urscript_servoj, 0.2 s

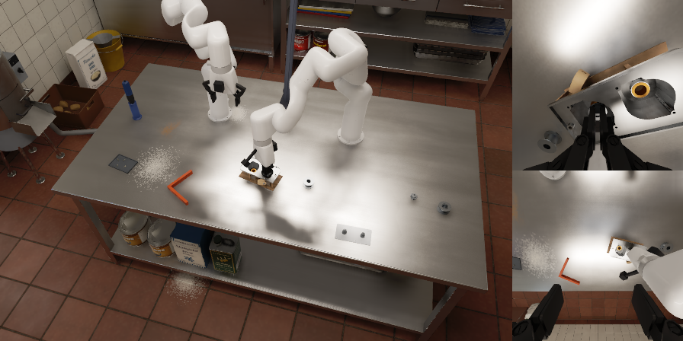R joints 61 -28 -23 119 -11 88 -139, 358 -159 1124, 0 0 -100, 0 100 0, 89. L joints 38 15 6 127 -15 40 15, 414 14 831, 9 10 -99, -65 -75 -14, 5. Camera 1519 353 2156, -62 -22 -76, -28 96 -4
servoj([1.0668, -0.4965, -0.4011, 2.0739, -0.1873, 1.5309, -2.4241]) # right
rq_move(0) # right
servoj([0.6711, 0.2636, 0.1021, 2.2083, -0.2584, 0.6910, 0.2579]) # left
rq_move(239) # left

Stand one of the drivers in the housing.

servoj([0.6736, 0.2675, 0.1023, 2.2097, -0.2608, 0.6867, 0.2632]) # left
rq_move(255) # left
